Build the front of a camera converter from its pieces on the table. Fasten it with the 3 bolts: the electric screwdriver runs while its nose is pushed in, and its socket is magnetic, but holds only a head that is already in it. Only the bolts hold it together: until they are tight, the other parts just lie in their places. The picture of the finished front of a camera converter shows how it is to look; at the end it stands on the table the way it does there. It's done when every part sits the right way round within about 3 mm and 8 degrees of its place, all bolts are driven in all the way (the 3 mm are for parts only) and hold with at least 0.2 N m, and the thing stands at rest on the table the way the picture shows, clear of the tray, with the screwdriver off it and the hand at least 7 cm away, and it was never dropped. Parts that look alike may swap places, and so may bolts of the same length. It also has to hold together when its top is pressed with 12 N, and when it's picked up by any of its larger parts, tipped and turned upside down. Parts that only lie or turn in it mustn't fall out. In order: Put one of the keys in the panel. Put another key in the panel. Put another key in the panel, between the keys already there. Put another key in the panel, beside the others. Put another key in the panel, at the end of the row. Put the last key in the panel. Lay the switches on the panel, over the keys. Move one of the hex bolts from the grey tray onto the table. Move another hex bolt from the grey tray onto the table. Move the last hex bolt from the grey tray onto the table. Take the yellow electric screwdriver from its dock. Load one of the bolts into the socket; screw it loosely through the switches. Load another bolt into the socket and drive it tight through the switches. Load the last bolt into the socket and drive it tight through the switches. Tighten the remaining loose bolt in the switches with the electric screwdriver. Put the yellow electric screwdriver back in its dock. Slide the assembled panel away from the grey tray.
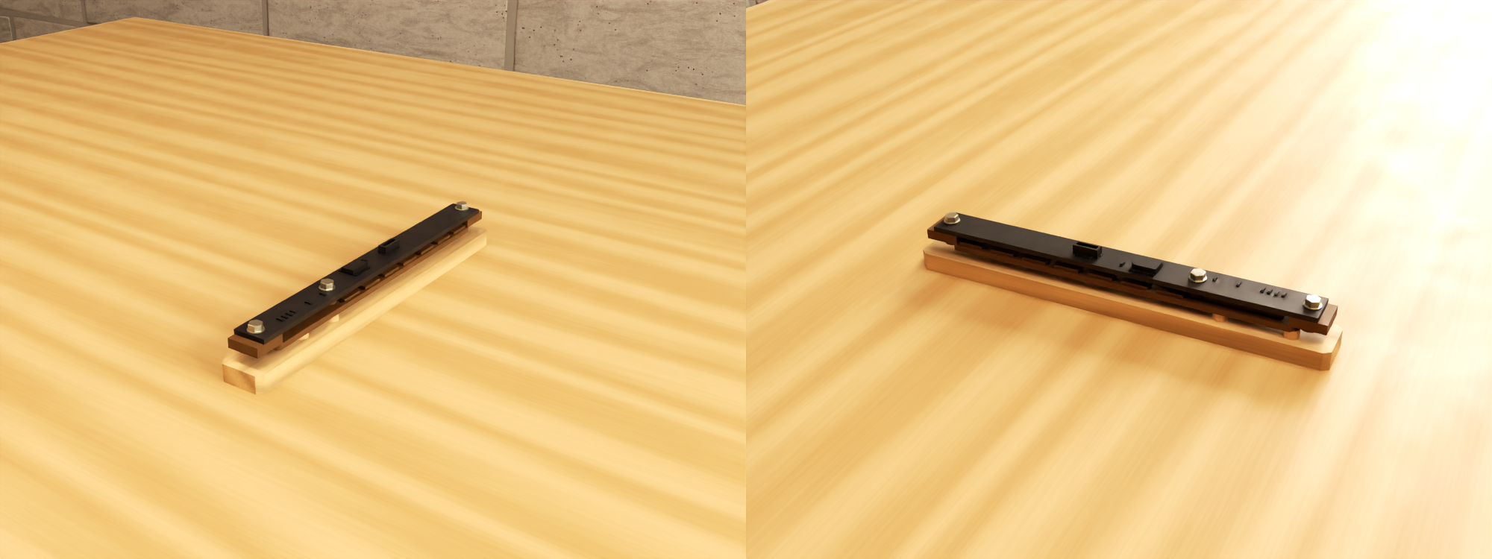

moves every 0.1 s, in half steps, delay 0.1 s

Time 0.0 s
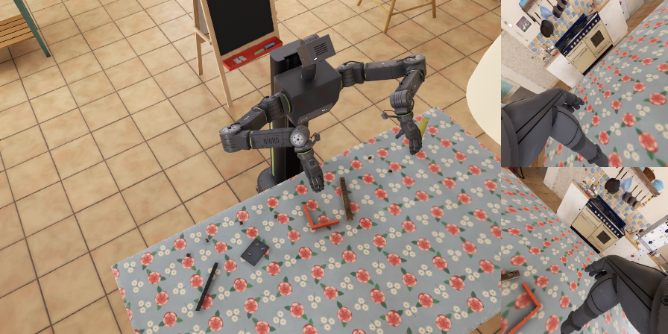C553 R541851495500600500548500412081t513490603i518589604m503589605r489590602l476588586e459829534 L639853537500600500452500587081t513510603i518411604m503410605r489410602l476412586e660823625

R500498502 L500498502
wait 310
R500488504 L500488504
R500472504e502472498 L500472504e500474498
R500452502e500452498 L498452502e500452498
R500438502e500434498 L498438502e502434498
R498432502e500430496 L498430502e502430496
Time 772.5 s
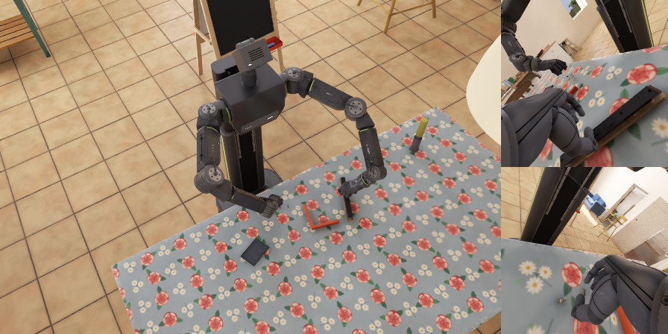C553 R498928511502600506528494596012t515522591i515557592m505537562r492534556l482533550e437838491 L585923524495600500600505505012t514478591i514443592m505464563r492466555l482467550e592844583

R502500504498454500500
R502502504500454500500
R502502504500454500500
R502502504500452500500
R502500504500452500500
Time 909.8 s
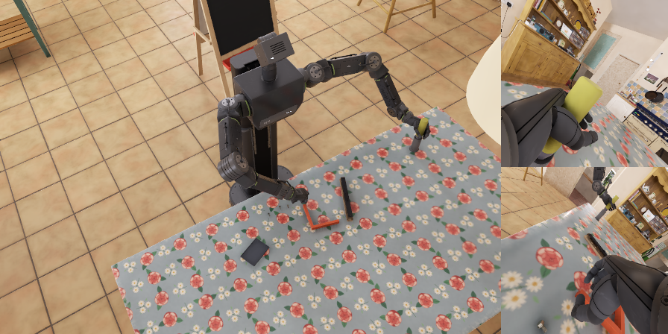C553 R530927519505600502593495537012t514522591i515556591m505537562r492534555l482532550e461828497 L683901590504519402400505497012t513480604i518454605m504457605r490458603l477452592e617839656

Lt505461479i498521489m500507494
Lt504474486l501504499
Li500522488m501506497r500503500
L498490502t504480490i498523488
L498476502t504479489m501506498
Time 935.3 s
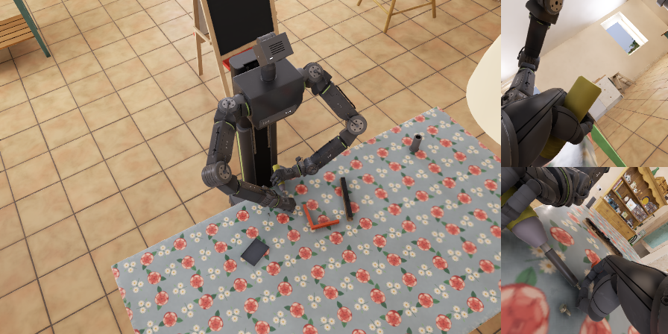C553 R517939515510599502598489519000t515533589i517542589m505538553r491536547l482535543e444842498 L499934553435575487571566523000t514464601i518459605m505464601r490462603l478462590e598874589

L502500496
Rt501504500
Rm500500501r500500501
Rm500500502l500499501
Rr500499502
hold
Ll499502500
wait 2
R498510506 L502500500
R498508506 L502500502
R498504504 L500498504
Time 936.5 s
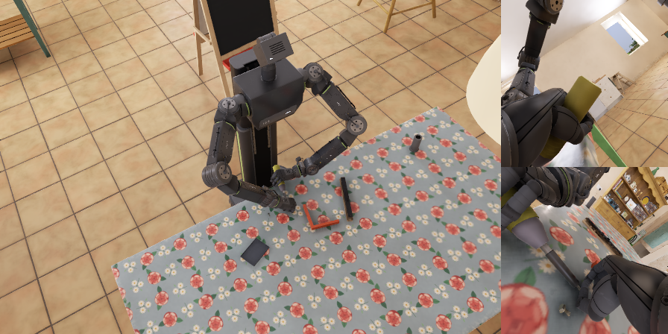C553 R518939515510599502598489519000t514533589i516542589m505538554r491535549l482534544e444841498 L499934553435575487571566523000t514464601i518459605m505464601r490462603l477461591e598874588

R498500504 L500498504
R498496504 L500496504
R498490504i501496499 L500496506
R498484504 L500492508
R498480502t501505498m500499501 L498490512
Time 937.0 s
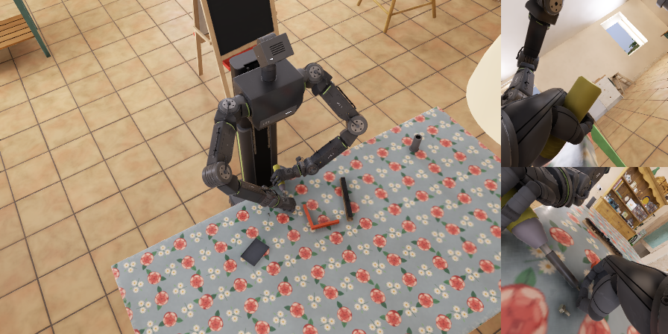C553 R517938515510599502598490519000t514533590i516542591m505538554r491535549l482534544e444840498 L499934553435575487571566523000t514464601i518459605m505464601r490462603l477461591e598874589

R500480502m500499500 L495484516
R500482504i500496497m500500499r500501499 L493478518
R502486502l500501499 L493472522
R500490502m500501498r500501498 L495470522
R500492502 L495468522
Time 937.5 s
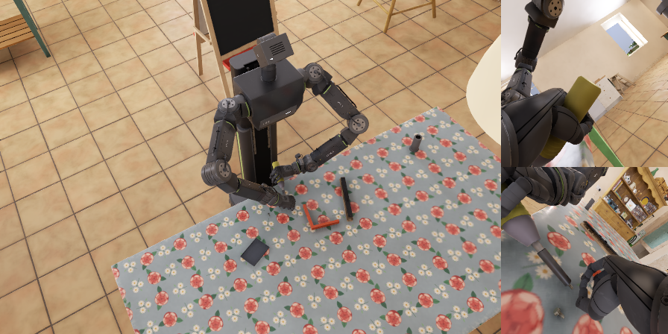C553 R517935515510599502598489519000t514534590i518541591m505537554r491536548l482534544e444837498 L498931556435575488571566523000t514464601i518459605m505464601r490462603l477461591e600873590

L493472518
Ri498496498 L496482512
L498490508
hold
Rt501505497
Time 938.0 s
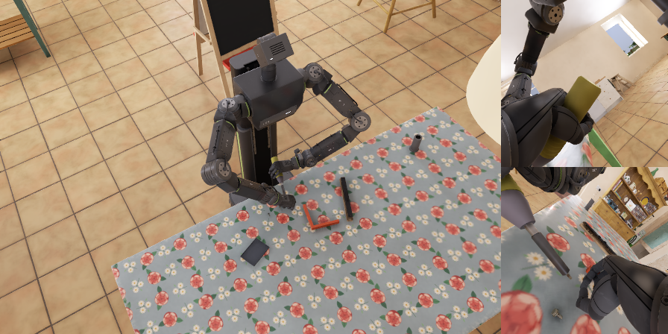C553 R517934515510599502598489519000t514533590i516542591m505538553r491536547l481535543e444836498 L497926560435575488571566523000t514464601i518459605m505464601r490462603l477461591e602872593

L500498502498500500500
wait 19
Ll501503499
hold
hold
hold
hold
hold
hold
hold
hold
hold
hold
hold
hold
hold
hold
hold
hold
hold
hold
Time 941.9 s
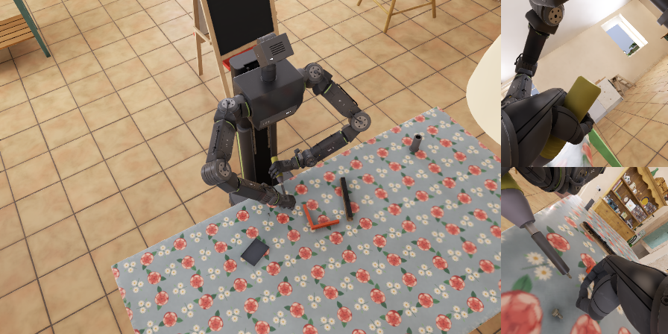C553 R517934515510599502598490519000t514533590i516541591m505538553r491536547l481535543e444836498 L497926560434574488571566523000t514464601i518459605m505464601r490462603l477461591e602872593

hold
hold
hold
hold
hold
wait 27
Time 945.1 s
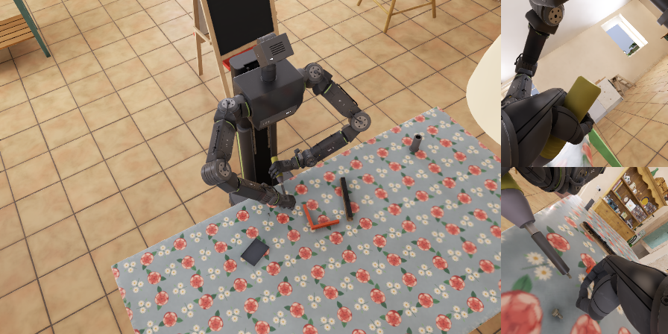C553 R517934515510599502598490519000t514533590i516541591m505538553r491536547l481535543e444836498 L497926560434574488571566523000t514464601i518459605m505464601r490462603l477461591e602872593

hold
hold
hold
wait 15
L504496502500500500500
L510494500502498502500
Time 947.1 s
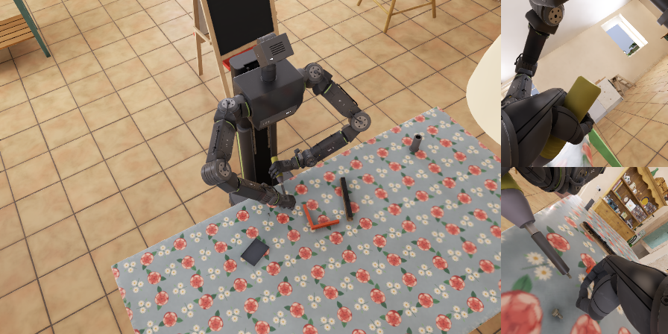C553 R517934515510599502598490519000t514533590i516541591m505538553r491536547l481535543e444836498 L497926560434574488571566523000t514464601i518459605m505464601r490462603l477461591e602872593

L520488499506494504500
L528482499510490508500
L542476497514488512500
L556472496517484517500
L568468494521478521500
